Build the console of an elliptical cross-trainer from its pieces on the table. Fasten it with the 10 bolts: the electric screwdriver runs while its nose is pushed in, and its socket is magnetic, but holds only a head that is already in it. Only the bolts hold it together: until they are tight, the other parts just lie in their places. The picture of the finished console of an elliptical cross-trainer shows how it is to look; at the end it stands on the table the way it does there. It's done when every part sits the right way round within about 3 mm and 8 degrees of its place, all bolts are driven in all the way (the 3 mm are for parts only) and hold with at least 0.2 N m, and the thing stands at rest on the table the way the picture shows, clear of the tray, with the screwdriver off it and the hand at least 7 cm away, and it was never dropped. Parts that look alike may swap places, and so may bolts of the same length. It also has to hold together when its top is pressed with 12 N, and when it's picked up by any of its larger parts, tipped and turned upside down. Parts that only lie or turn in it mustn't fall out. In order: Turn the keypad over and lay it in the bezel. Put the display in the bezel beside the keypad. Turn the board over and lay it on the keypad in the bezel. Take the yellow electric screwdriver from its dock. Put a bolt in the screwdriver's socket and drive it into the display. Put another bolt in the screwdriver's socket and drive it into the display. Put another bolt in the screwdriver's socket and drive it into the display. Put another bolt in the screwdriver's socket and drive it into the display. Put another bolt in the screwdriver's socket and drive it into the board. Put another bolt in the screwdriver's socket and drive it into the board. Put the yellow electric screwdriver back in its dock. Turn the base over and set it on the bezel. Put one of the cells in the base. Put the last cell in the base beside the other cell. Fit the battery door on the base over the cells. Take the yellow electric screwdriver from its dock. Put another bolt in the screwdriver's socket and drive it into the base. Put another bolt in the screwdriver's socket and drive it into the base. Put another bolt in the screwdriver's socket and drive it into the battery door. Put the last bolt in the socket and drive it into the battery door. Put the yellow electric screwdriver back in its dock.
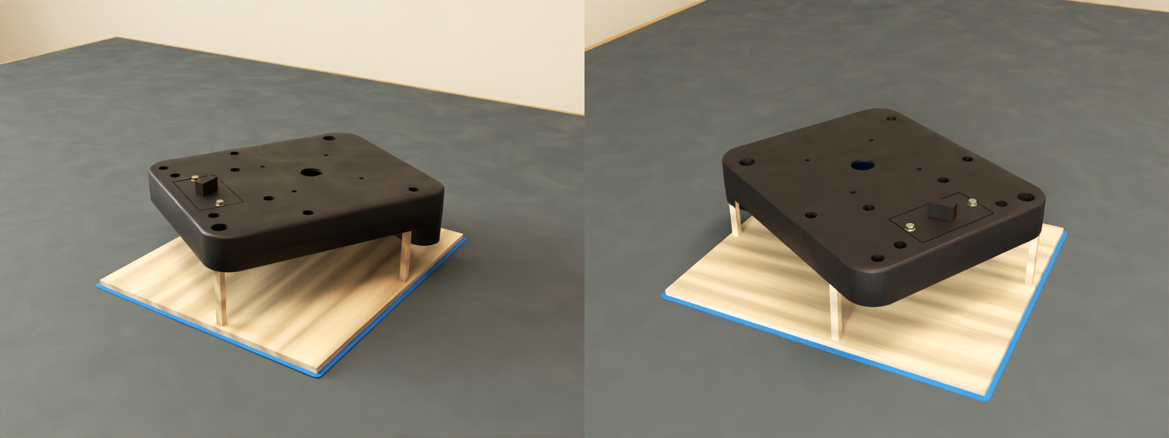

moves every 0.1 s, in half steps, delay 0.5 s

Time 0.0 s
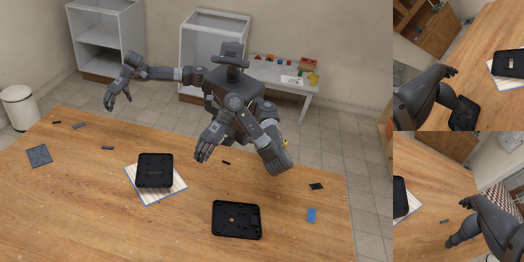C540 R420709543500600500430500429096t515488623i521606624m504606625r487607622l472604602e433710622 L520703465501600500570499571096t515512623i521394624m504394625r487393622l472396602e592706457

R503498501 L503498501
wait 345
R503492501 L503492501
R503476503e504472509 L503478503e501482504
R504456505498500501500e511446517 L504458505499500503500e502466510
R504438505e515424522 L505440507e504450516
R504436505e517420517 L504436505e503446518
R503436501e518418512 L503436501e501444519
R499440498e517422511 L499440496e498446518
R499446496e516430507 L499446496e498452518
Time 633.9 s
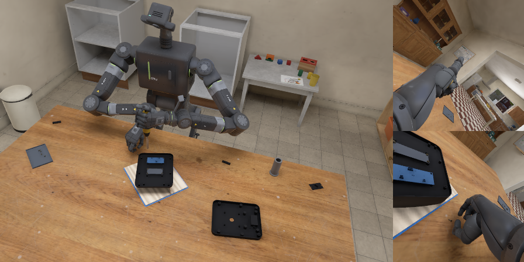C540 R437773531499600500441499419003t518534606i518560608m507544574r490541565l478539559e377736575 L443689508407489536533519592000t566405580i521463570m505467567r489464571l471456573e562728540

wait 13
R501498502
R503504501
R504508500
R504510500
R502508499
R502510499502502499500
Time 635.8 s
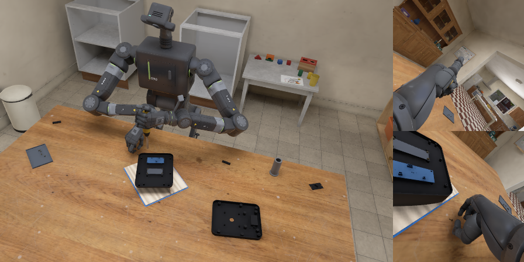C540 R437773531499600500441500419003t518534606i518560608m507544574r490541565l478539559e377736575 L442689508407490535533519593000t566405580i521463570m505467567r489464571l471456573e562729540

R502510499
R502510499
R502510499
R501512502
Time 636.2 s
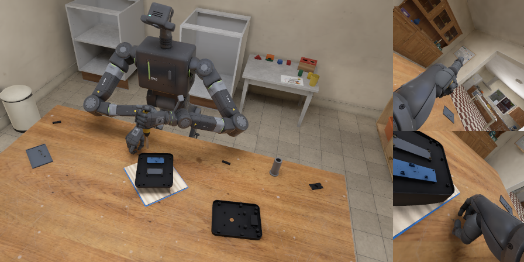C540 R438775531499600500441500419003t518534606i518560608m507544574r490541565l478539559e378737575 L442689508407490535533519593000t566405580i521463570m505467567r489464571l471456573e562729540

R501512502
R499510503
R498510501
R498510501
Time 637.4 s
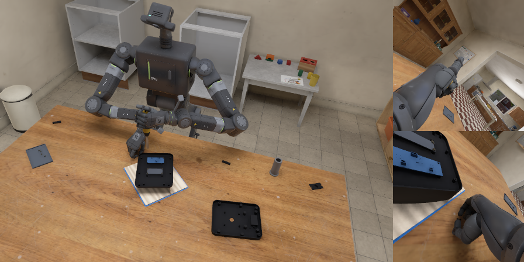C540 R439781530500600501441501420003t517534606i518560607m507544574r490541565l478539559e379739576 L442689508407490535533519593000t566405580i521463570m505467567r489464571l471456573e562729540

Ri499501501
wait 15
R499498503
Rt500501500i500500501
Rt500505500i500495501
Ri501495500
Ri501494500
R501500502i501494499
Rt500501500
Rt500502500
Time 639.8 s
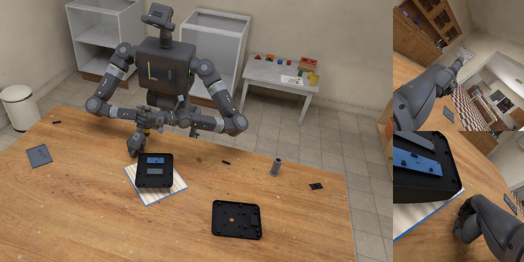C540 R439781530500600501441500420001t518535606i518559608m507544574r490541565l478539559e379739576 L442689508407490535533519593000t566405580i521463570m505467567r489464571l471456573e562729540

Rt500500499i500499500
Rt500502498i500497498
R499498503t501504497i501495497m500500497r500500497l501500497
R499496503
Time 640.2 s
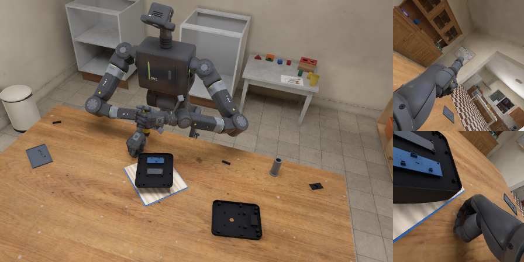C540 R439781530500600501441501420000t518539607i519553608m507544574r490541565l478539559e379739576 L442689508407490535533519593000t566405580i521463570m505467567r489464571l471456573e562729540

R499494503i501495497m500500497r500500497
R499490503t500505498m500500497r500500497l501501498
Rm500500497l500501498
Rm500500497r500500497l500500498
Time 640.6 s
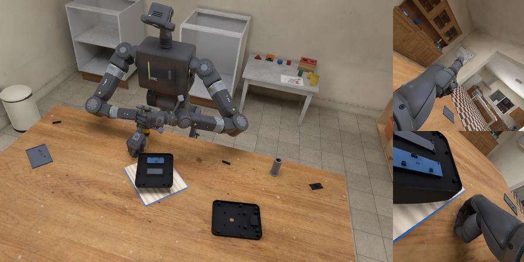C540 R439781530500600501441501419000t518539606i519552608m507544573r490541565l479539558e379739576 L442689508407490535533519593000t566405580i521463570m505467567r489464571l471456573e562729540

Rm500500497r500500497l500500498
Rm500500497l500501498
Ri501495497m500500497r499501498l500501498
Rm500500497r499501498
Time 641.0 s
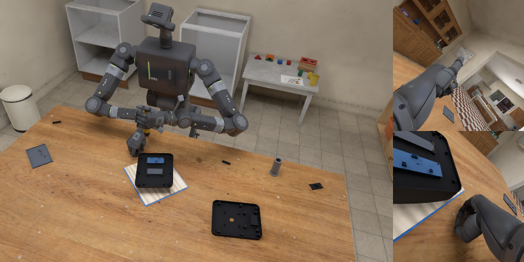C540 R439780530500600501441501419000t518539606i519552608m507544569r490541561l479540555e379739576 L442689508407490535533519593000t566405580i521463570m505467567r489464571l471456573e562729540

Rm500501498l500501499
Rr500501499
hold
Ri501494496r500501499
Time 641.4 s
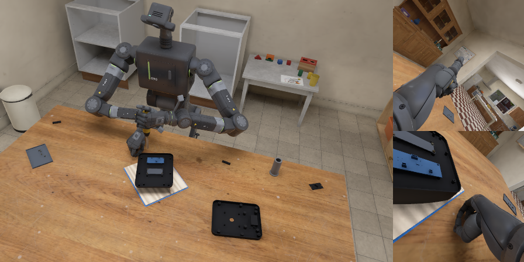C540 R439780530500600501441501419000t518539606i519552608m507544565r490541558l479541552e379739576 L442689508407490535533519593000t566405580i521463570m505467567r489464571l471456573e562729540

Rt502512493i503489492m500500501r500500501l500499501
Rt503518488i504483487r500500501
R499488503t503520486i505481485r500501500 L497496504
R499478503l500501499 L495496503
R500464509503494501500m500500499 L491496505
R500456521510488501500r500500499 L489496506
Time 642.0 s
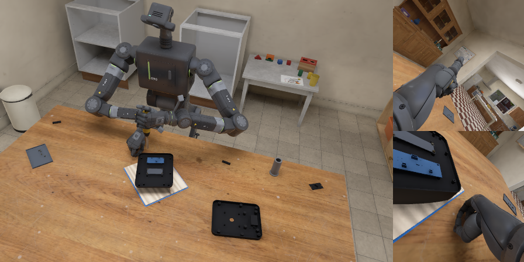C540 R439780530500600501441501419000t518539606i519552608m507545563r490542556l478542551e379739576 L442689508407490535533519593000t566405580i521463570m505467567r489464571l471456573e562729540

R496460539520480503500 L488494507
R494470553531470506500e481476490 L487494505
R494482565536462508500e477464483 L484494504
R497484570541458508500e479456477 L482494505
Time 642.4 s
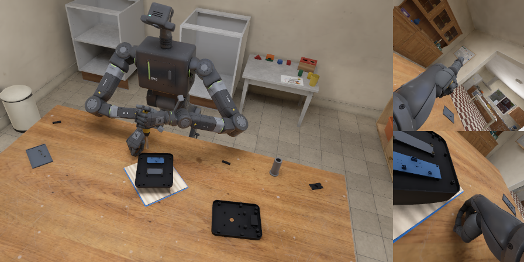C540 R439778530500600501441501419000t518540606i519552608m507545564r490543557l478542552e379738575 L442689508407490535533519593000t566405580i521463570m505467567r489464571l471456573e561730540

R497484570541454505500e476450477 L479494507
R498484567540452503500e472440477 L477492508
R493484563538450500500e468432479 L475492509
R492482557537450496500e465426482 L473490508
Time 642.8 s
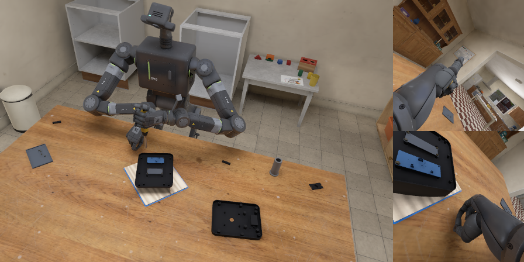C540 R438771538496599515454511412000t518540606i519552608m507545563r490543556l478542551e376734573 L440689509407490535533519593000t566405580i521463570m505467567r489464571l471456573e558732540

R489484551536448492500e463426486 L471492509
R490484549533448489500e465438494 L470492507
R490486544531448486500 L466492509
R489486538527448483500 L464488508
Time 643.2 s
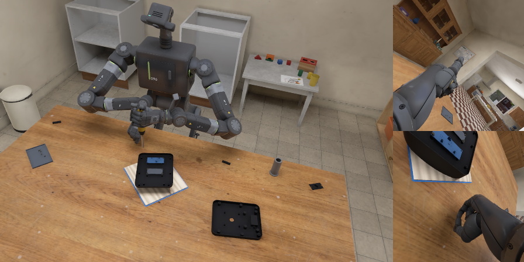C540 R437768552484592537481534408000t518540606i519552608m507545563r490543556l478542551e371723569 L436688509407490535533519593000t566405580i521463570m505467567r489464571l471456573e552735539

R488486533525446480500 L462488509499502498500
R487486530522446477500 L461490507
R487486527518446474500 L461490507
R486488525514446472500 L459488508
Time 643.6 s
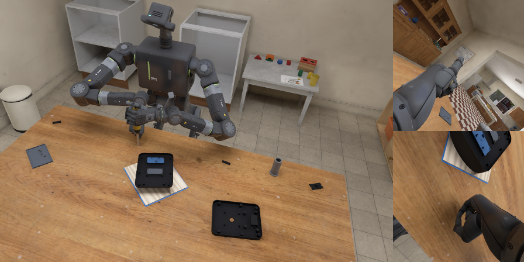C540 R435765562473583549514554417000t518540606i519552608m507545563r490543556l478542551e365711567 L430688510407490535533519593000t566405580i521463570m505467567r489464571l471456573e544739539

R486488521511448469500e467506540 L460488510
R488488516508448468500 L460490510
R487490509504448466500 L461492507
R488490504502450465500 L461490507
